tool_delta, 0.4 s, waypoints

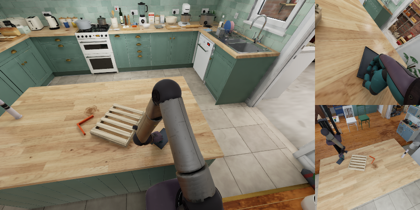R -13 796 429, 2 100 2, 75 -3 66, 2, tips 18 34 107, 18 59 108, 6 43 74, -10 40 66, -22 39 59. Base. Camera 808, 0 71 71, 100 0 0

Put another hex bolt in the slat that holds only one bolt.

R502502507500499513499t500500500i500500500m500500500r500500500l500500500
